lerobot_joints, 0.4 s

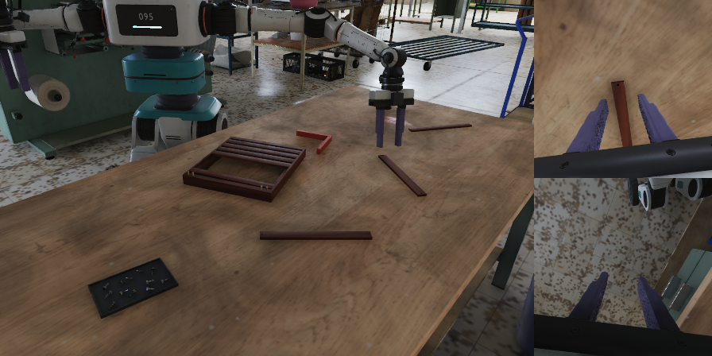R joints 76 78 -56 121 -82 108 -116, 350 -360 218, 0 0 -100, 35 94 0, 51. L joints 87 95 -109 47 -67 65 146, 264 804 57, 21 6 -98, -33 94 -1, 51. Torso joints 326. Base. Camera 1479 581 559, -87 -12 -47, -14 99 0
{"right_j1.pos": 75.5, "right_j2.pos": 78.3, "right_j3.pos": -56.5, "right_j4.pos": 121.2, "right_j5.pos": -82.1, "right_j6.pos": 107.8, "right_j7.pos": -116.3, "right_grip.pos": 40, "left_j1.pos": 87.0, "left_j2.pos": 94.9, "left_j3.pos": -108.7, "left_j4.pos": 46.5, "left_j5.pos": -67.1, "left_j6.pos": 64.6, "left_j7.pos": 146.1, "left_grip.pos": 40, "t1.pos": 325.7, "forward.pos": 0.0, "left.pos": 0.0, "turn_left.pos": 0.0}

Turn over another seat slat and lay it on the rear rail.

{"right_j1.pos": 75.5, "right_j2.pos": 78.2, "right_j3.pos": -56.5, "right_j4.pos": 121.2, "right_j5.pos": -82.1, "right_j6.pos": 107.8, "right_j7.pos": -116.3, "right_grip.pos": 40, "left_j1.pos": 86.7, "left_j2.pos": 94.8, "left_j3.pos": -109.1, "left_j4.pos": 46.6, "left_j5.pos": -66.7, "left_j6.pos": 64.1, "left_j7.pos": 145.9, "left_grip.pos": 40, "t1.pos": 325.7, "forward.pos": 0.0, "left.pos": 0.0, "turn_left.pos": 0.0}
